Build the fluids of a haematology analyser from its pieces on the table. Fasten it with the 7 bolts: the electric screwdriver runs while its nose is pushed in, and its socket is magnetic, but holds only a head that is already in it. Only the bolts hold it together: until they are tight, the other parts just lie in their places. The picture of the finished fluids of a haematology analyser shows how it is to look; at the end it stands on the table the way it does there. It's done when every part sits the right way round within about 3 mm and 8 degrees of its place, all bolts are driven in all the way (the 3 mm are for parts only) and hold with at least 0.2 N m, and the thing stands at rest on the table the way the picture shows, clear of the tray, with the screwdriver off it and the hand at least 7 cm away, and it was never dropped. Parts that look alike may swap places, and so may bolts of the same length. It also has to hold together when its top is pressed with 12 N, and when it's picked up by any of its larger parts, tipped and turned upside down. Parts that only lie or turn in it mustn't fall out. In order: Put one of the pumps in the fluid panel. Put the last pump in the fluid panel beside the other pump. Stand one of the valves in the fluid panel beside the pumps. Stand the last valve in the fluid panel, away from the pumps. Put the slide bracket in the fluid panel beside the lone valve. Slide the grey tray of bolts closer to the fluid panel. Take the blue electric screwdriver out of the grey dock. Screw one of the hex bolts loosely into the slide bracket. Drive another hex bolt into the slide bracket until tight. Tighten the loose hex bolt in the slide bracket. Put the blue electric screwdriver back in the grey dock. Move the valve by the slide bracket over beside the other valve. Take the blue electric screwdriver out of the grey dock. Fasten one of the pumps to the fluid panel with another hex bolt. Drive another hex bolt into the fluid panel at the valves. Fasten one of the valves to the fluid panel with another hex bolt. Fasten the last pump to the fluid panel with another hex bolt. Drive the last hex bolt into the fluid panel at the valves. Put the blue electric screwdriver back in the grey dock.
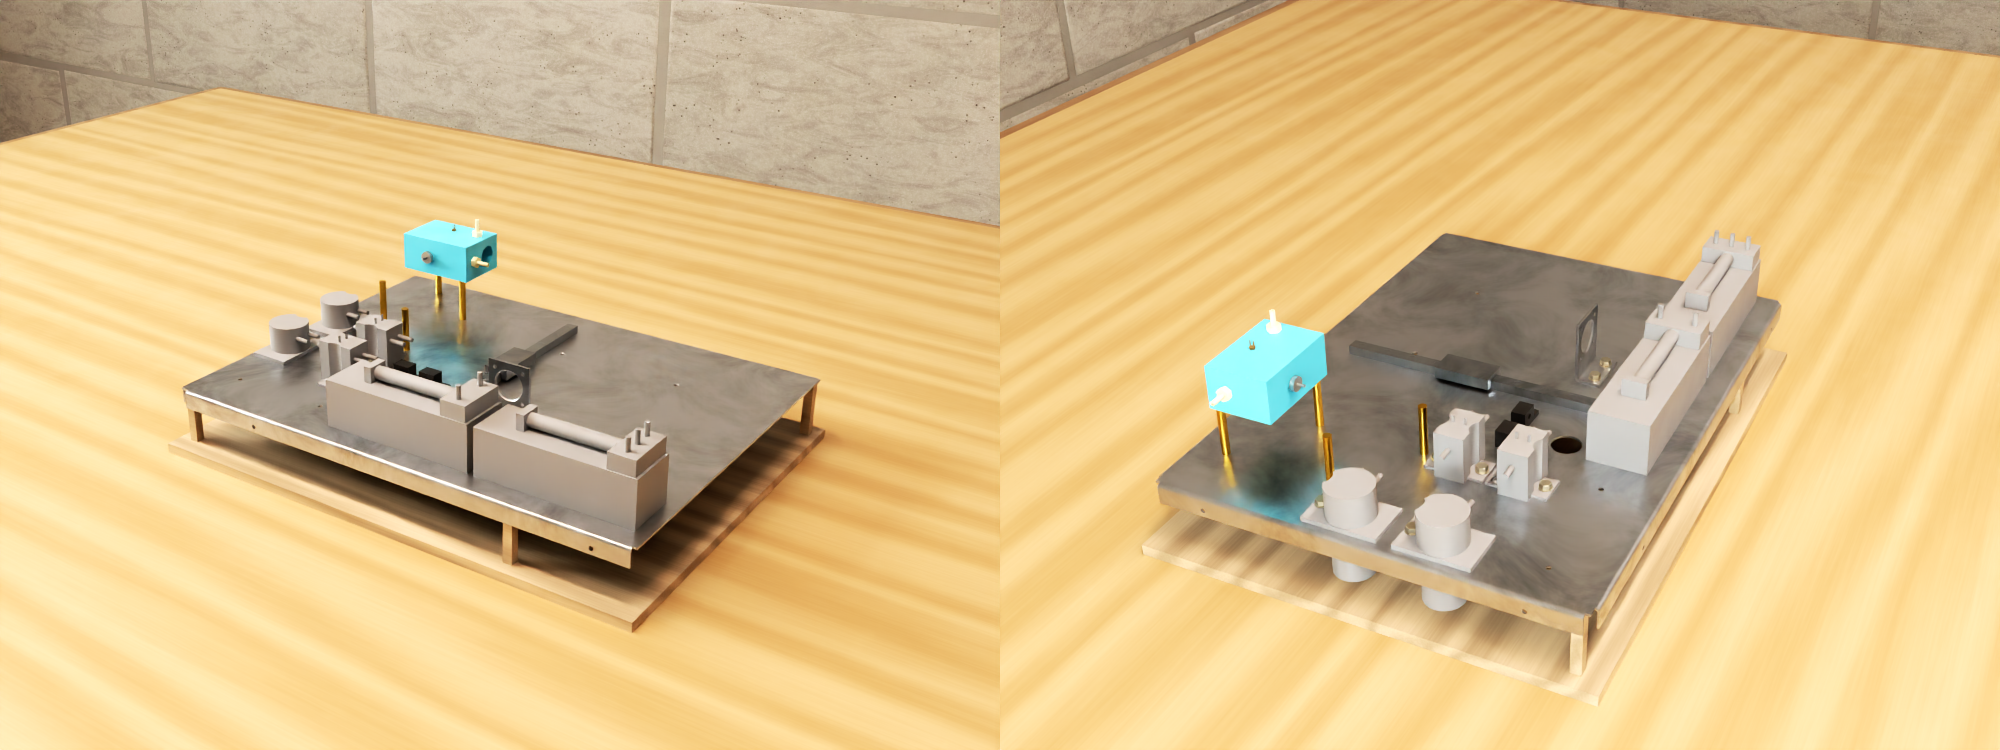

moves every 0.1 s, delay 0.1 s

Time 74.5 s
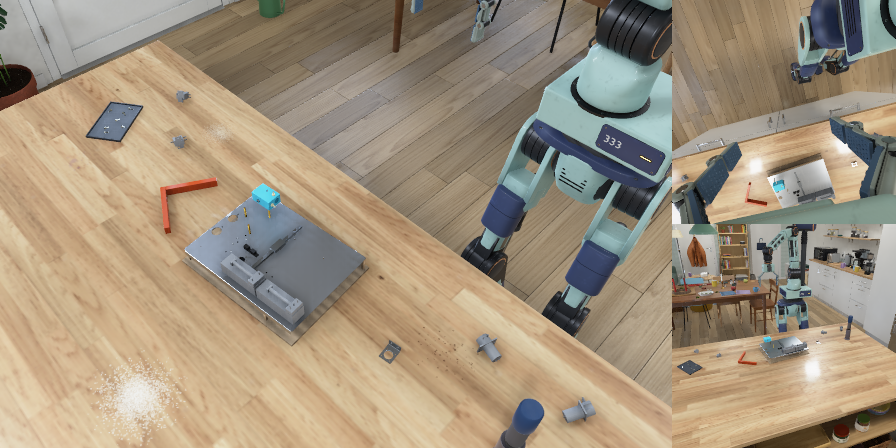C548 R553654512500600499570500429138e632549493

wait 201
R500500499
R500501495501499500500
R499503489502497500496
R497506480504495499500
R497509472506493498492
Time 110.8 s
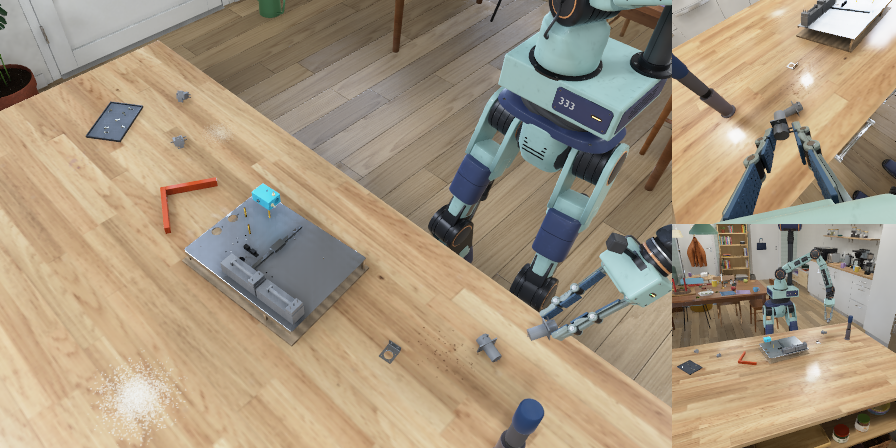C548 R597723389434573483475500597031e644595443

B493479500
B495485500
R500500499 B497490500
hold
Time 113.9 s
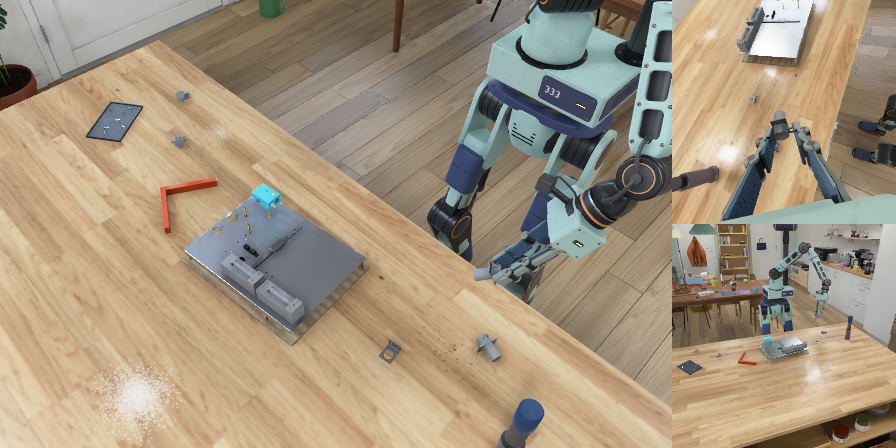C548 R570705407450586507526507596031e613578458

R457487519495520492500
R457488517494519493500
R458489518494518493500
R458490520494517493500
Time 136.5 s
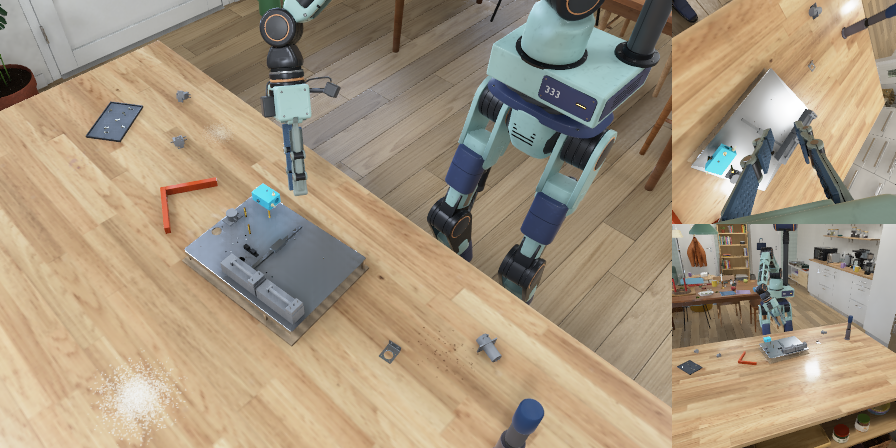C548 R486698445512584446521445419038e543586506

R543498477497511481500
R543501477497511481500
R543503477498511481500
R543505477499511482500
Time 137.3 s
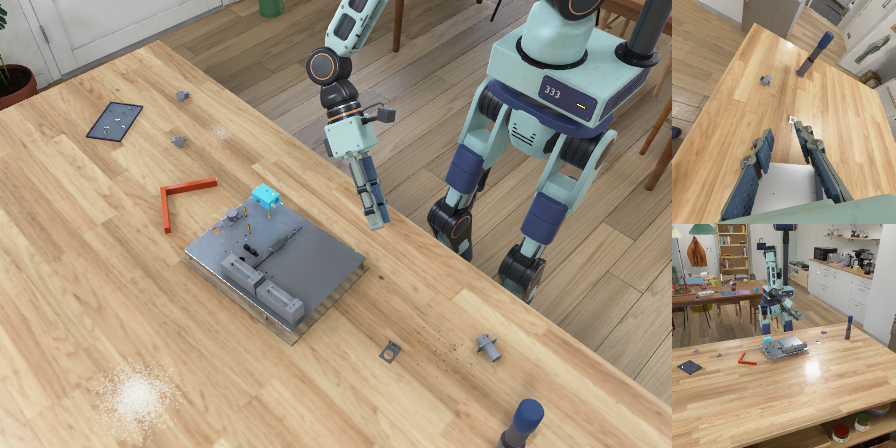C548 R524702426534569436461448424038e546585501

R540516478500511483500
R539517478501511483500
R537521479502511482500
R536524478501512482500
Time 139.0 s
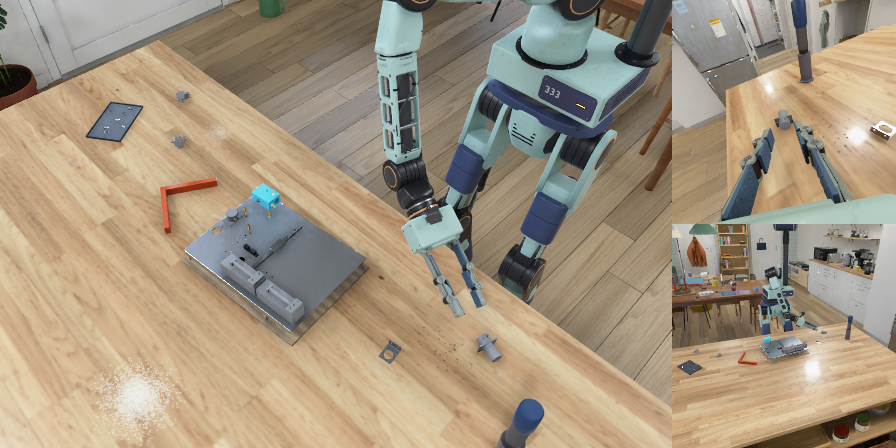C548 R562736405541547422411500454038e531622493

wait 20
R501502497
R503504494
R505508490
R507511486
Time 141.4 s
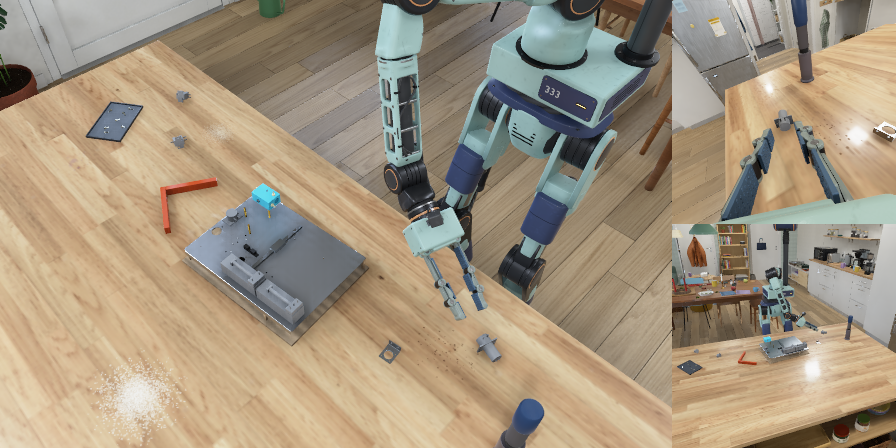C548 R564738403541547422411500454038e532624491

R508513483
R509513483500500500496
R507510487
R505507491500501501497
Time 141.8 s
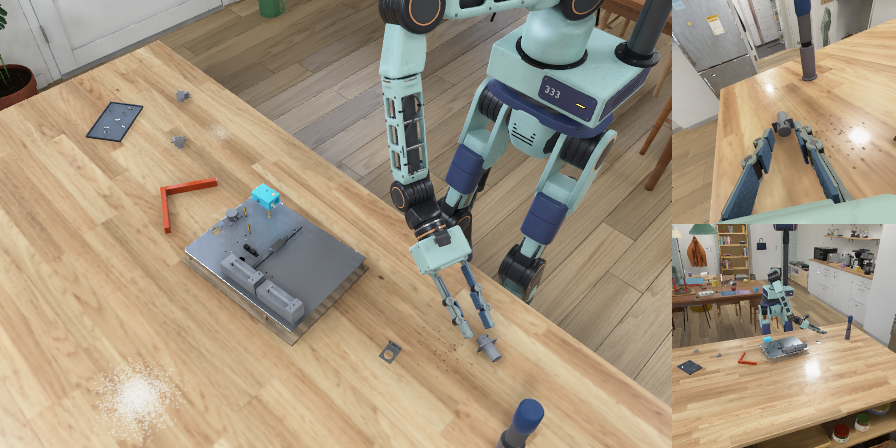C548 R567743396541547422411501453034e533631486

R504504493
R502503495500500500500
hold
R500500500
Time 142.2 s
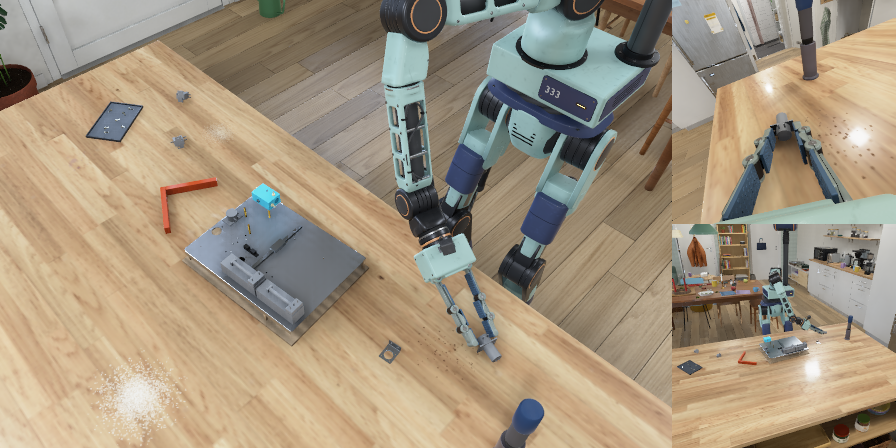C548 R568745394541547422411500454033e533633485

hold
hold
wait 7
R500501500
R500502500
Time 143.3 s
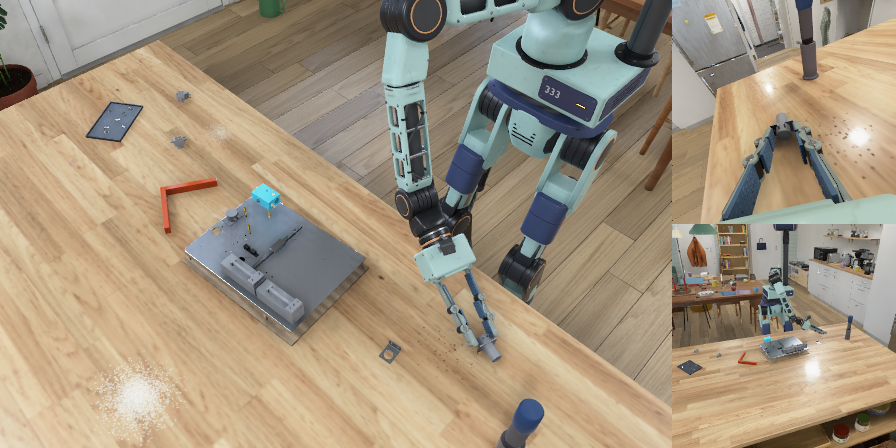C548 R568745394541547422411500454033e533633485

R500502500
R500502500
R500502500
R500500500
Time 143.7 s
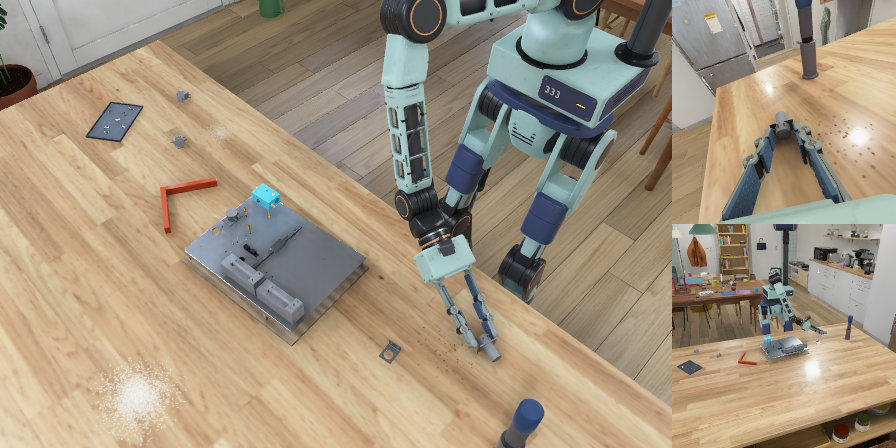C548 R568745394541547422411500454033e533633485

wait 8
R500500500500500500476
hold
R501499500
hold
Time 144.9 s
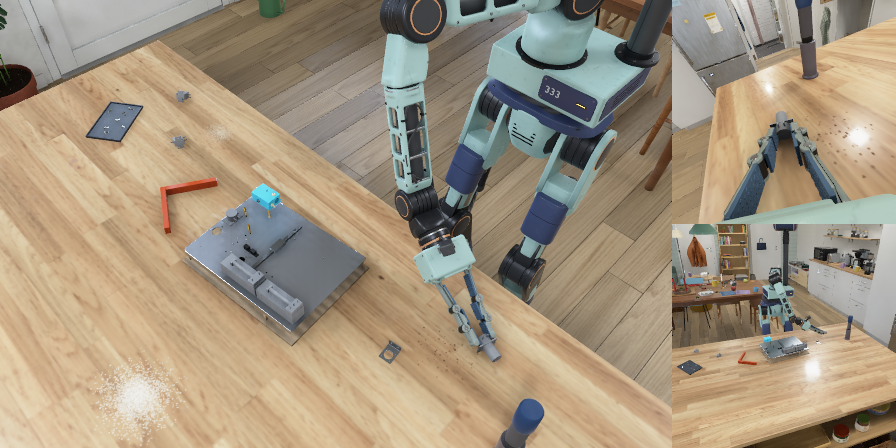C548 R568745394541547422411500454023e533633485

R500499500
hold
hold
hold
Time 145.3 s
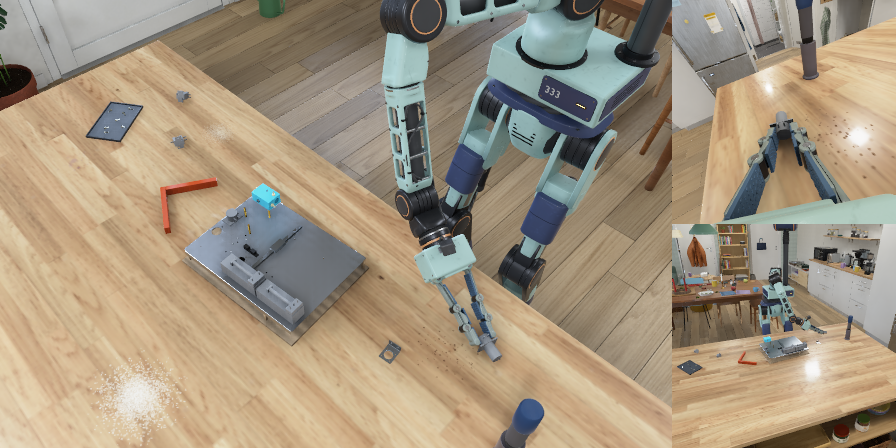C548 R569745394541547422411500454022e533633485

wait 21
R500496500
R500492500
R500483500
R500475500
R500467500
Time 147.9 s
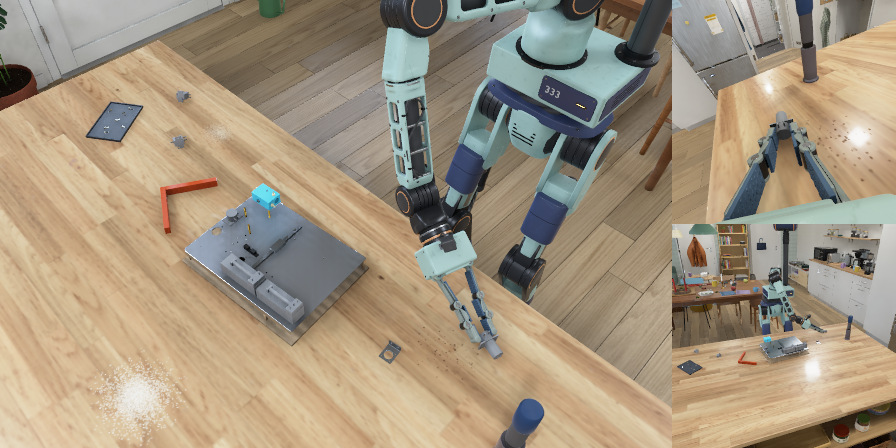C548 R569741394541547421411500454022e533629486

R502461500
R502459500
R501459500
R500463500
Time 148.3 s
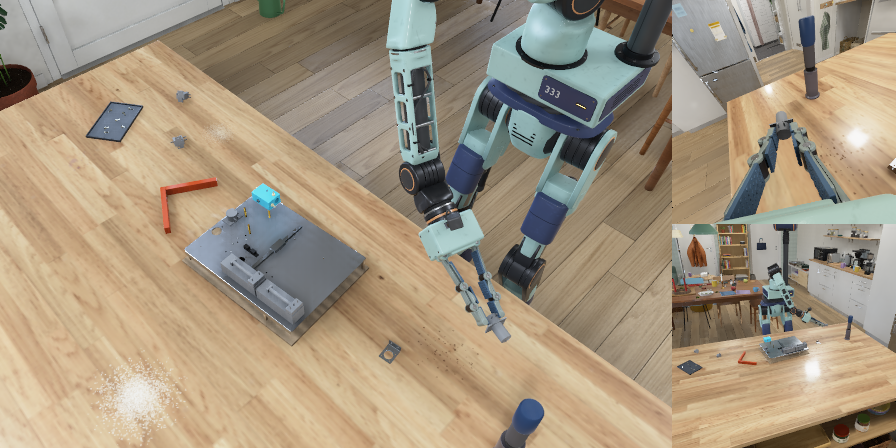C548 R569723394540547422411500454022e536610490

R500469499
R500478499
R499487500
R499494500
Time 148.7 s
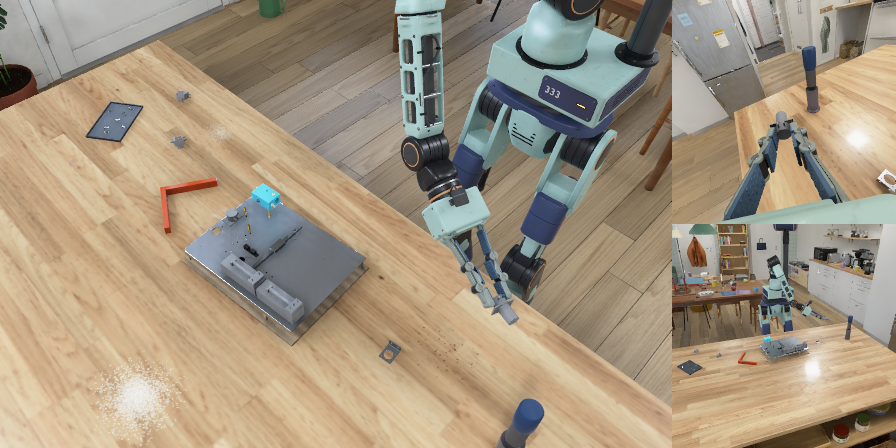C548 R569711394541547422411500454022e539601491

R500498500
hold
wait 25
B500499500
B502496500
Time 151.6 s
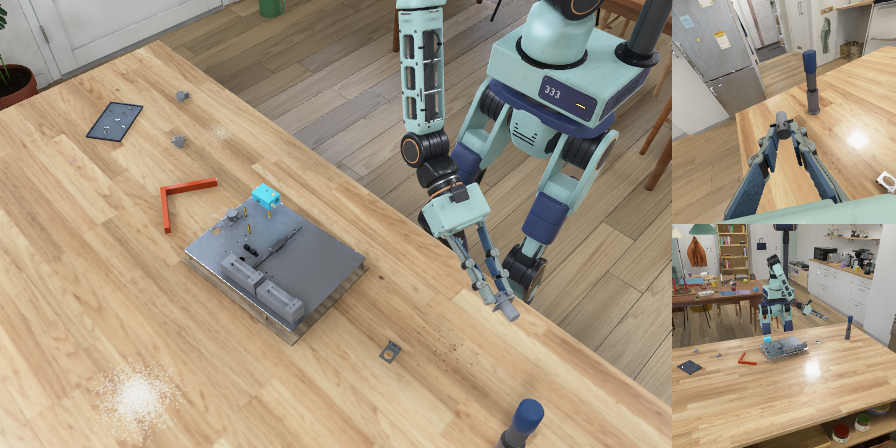C548 R569710394541547422411500454022e539601492

B503491500
B505487500
B506483499
B508479499
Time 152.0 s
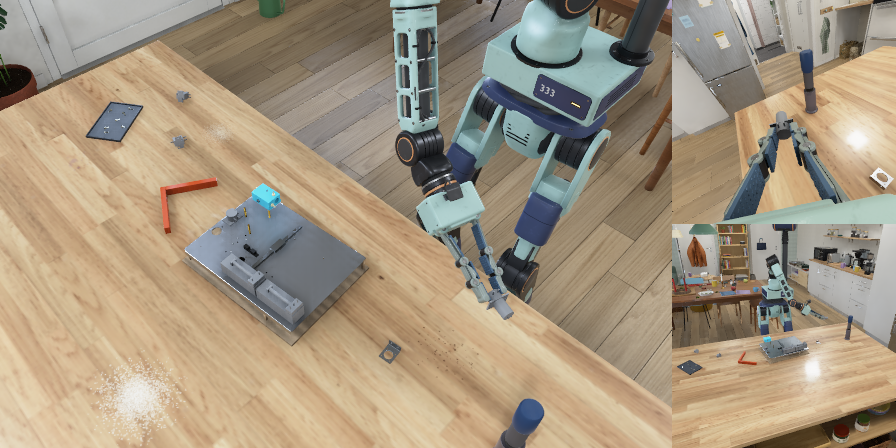C548 R565710396541547422411500454022e534601494

B509475499
B510472500
B512469500
B513467499
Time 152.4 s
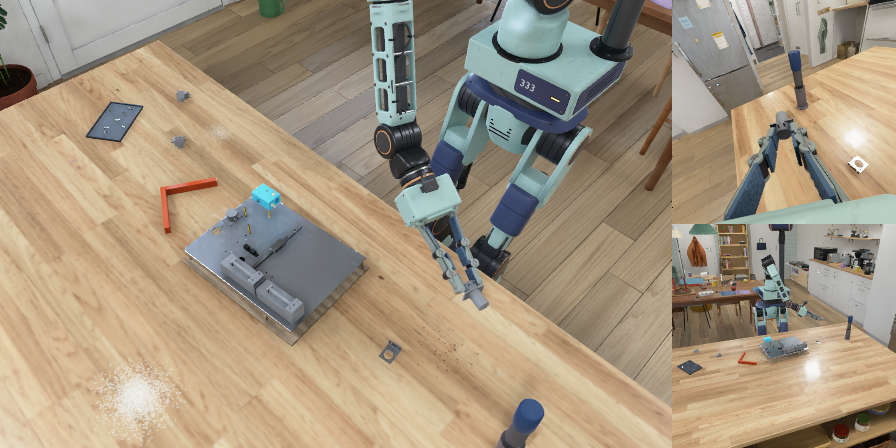C548 R554710401541547422411500454022e523601500

B513465499
B513464499
B513463499
B514463499
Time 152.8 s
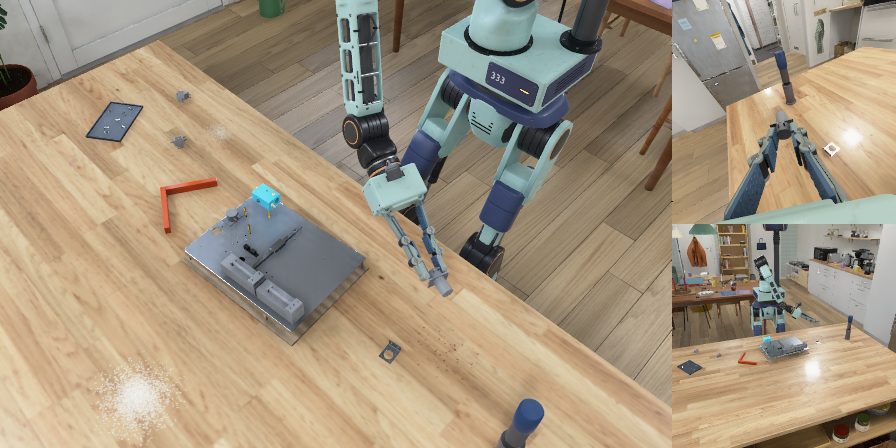C548 R540710407541547421411500454022e511601505

B514463499
B514464499
B513464499
B512466499
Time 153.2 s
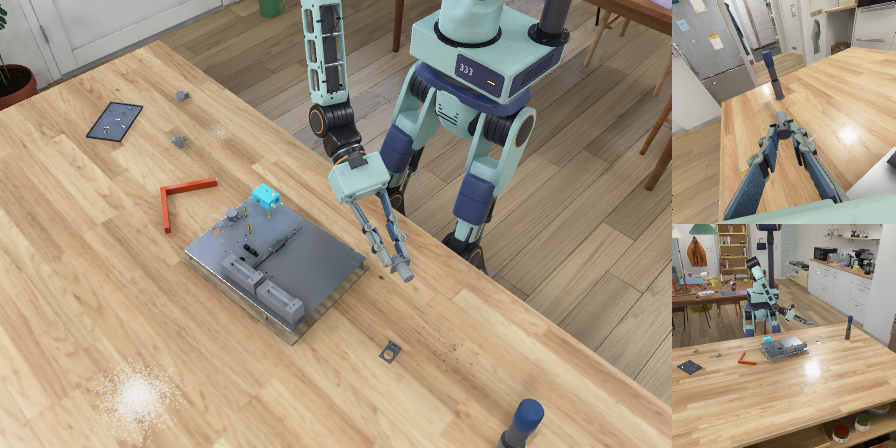C548 R522710416540547421411500454022e491601515

B512468500
B511471500
B510473499
B509476499
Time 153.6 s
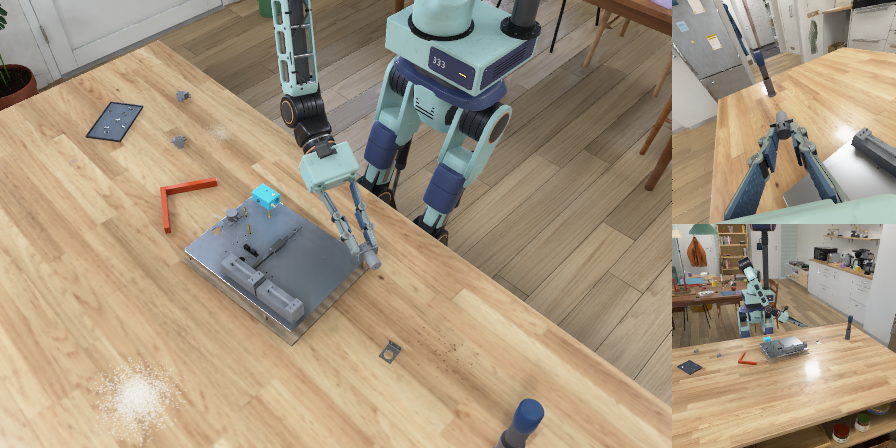C548 R510710421540547421411500455022e482601519

B507480500
B506485500
B504489500
B503493500
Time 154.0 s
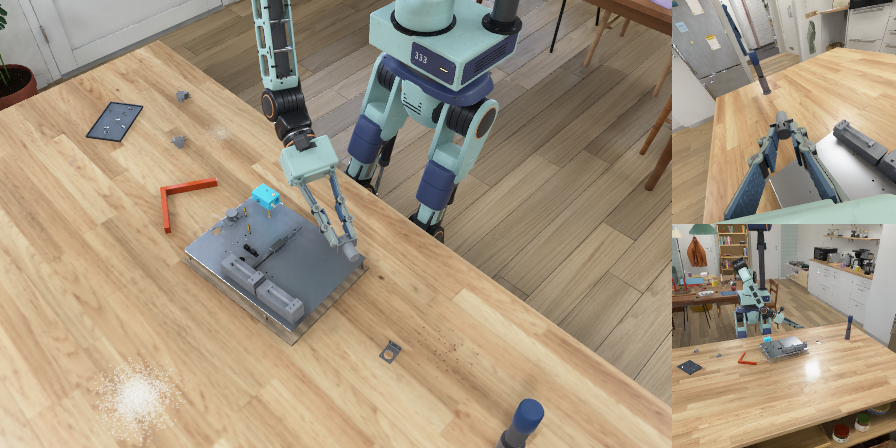C548 R501710426540547421411500455022e472601524

B501496500
hold
hold
hold
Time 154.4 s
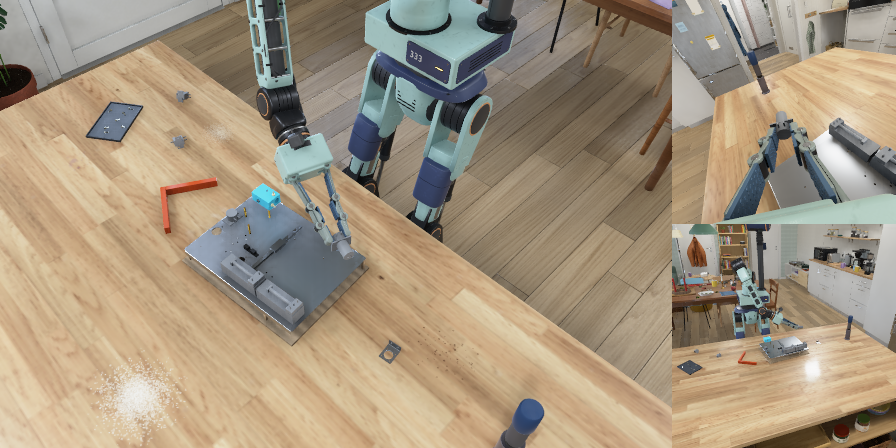C548 R499710427540547421411500455022e471601525

hold
hold
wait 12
R497498501501498500500
R492496503502495500500
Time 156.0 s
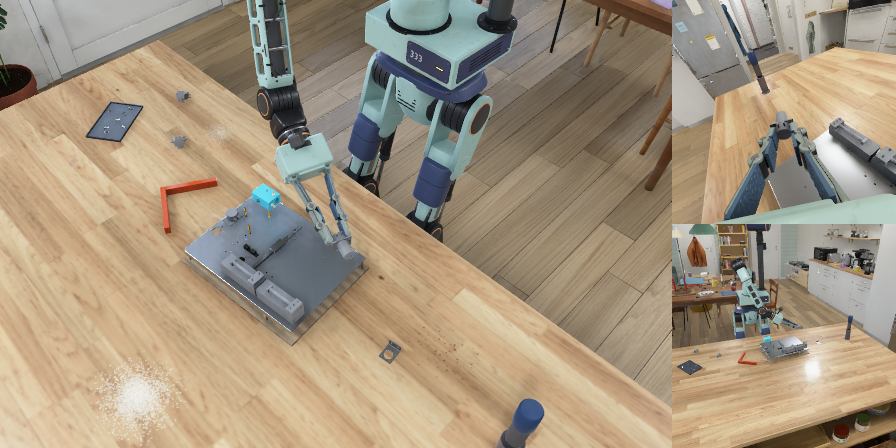C548 R499710427541547422411500454022e471600525

R484494506503491501500
R477492508506488502500
R469493511510483503500
R464494514515480505500
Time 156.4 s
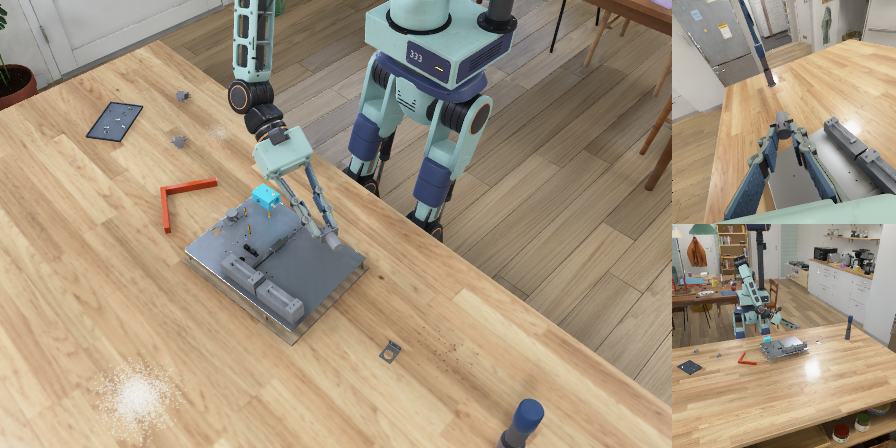C548 R489706430553555435421503438022e476596519

R462497516519481507500
R462498517521483510500
R463500516521485513500
R465502515521488515500
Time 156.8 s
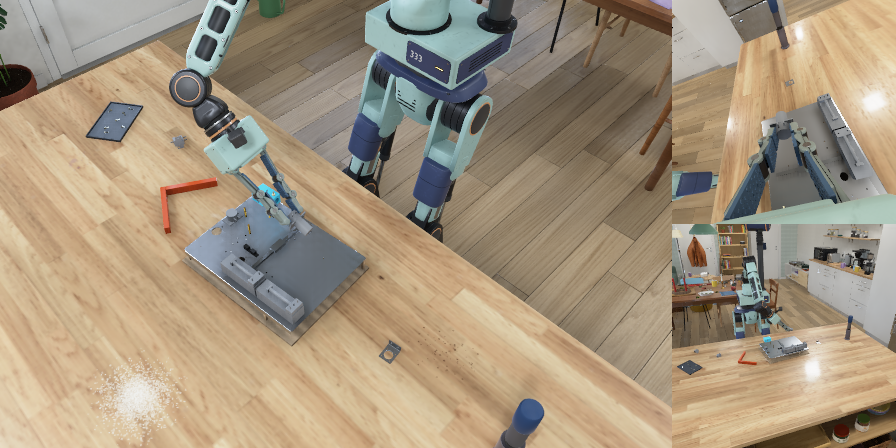C548 R473706437556577469438514422022e483598507

R466503513521490518500
R467504512519492520500
R469504511518494522500
R469505511517496524500
